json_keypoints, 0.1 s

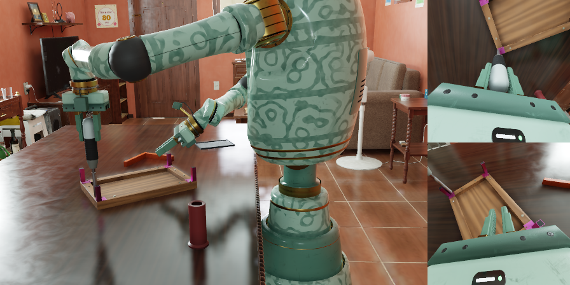R 442 52 99, 73 37 -57, 45 -89 0, 14. L 511 309 206, 1 -2 -100, -95 -30 0, 32. Base. Camera -227 1250 483, 36 -90 -26, -93 -37 -3
{"right": {"points": [353.8, 8.1, 168.1, 434.1, 67.5, 99.4, 449.2, 37.4, 99.3]}, "left": {"points": [510.4, 311.5, 326.0, 486.3, 300.9, 206.1, 535.9, 316.4, 206.0]}, "base": [0.0, 0.0, 0.000]}

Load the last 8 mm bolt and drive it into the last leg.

{"right": {"points": [353.6, 7.9, 168.2, 433.9, 67.4, 99.6, 449.0, 37.2, 99.4]}, "left": {"points": [510.7, 311.2, 325.7, 491.1, 302.0, 205.8, 531.7, 314.7, 205.7]}, "base": [0.0, -0.1, 0.000]}
